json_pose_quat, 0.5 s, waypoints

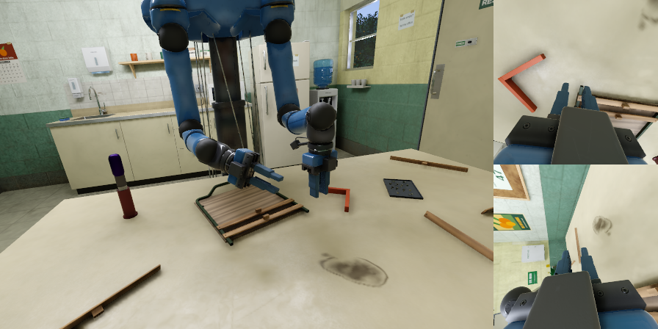R 640 9 168, 68 68 -28, -1 -37 -93, 22. L 564 167 85, 1 -1 -100, 32 -95 1, 28. Base. Camera 1152 -145 412, -93 16 -33, 19 98 -8
{"right": {"position": [0.640, 0.009, 0.168], "rotation": [0.519, -0.773, 0.210, -0.300], "gripper": 0.022}, "left": {"position": [0.564, 0.167, 0.085], "rotation": [0.003, 0.987, 0.160, 0.003], "gripper": 0.028}, "base": [0.000, 0.000, 0.000]}

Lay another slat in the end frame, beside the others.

{"right": {"position": [0.659, -0.118, 0.124], "rotation": [0.263, -0.852, 0.314, -0.326], "gripper": 0.026}}
